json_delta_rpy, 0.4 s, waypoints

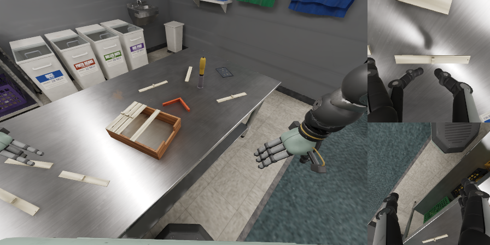R 368 -325 193, 0 0 -100, 0 100 0, 126, tips 0 -75 145, 23 74 147, 0 74 147, -23 74 147. L 424 725 79, 1 2 -100, 17 99 2, 22, tips 0 21 145, 23 -103 129, 0 -19 146, -23 -103 129. Base. Camera 132 3 641, 66 1 -75, 2 -100 0

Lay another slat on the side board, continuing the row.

{"right": {"position": {"x": -0.1, "y": -0.2, "z": 0.3}, "rotation": {"roll": 0.1, "pitch": 0.0, "yaw": 0.0}, "index": {"index_x": 0.0, "index_y": -0.1, "index_z": 0.0}, "middle": {"middle_x": 0.0, "middle_y": -0.1, "middle_z": 0.0}, "ring": {"ring_x": 0.0, "ring_y": -0.1, "ring_z": 0.0}}, "left": {"position": {"x": 1.8, "y": 14.2, "z": -56.7}, "rotation": {"roll": -0.7, "pitch": 0.9, "yaw": 3.7}, "grip": 0.18, "thumb": {"thumb_x": 0.0, "thumb_y": 0.2, "thumb_z": 0.0}, "index": {"index_x": 0.0, "index_y": -0.2, "index_z": -0.2}, "middle": {"middle_x": 0.0, "middle_y": -0.5, "middle_z": 0.0}, "ring": {"ring_x": 0.0, "ring_y": -0.4, "ring_z": -0.2}}, "base": {"forward": 0.0, "left": -0.3, "turn_left": 0.0}}
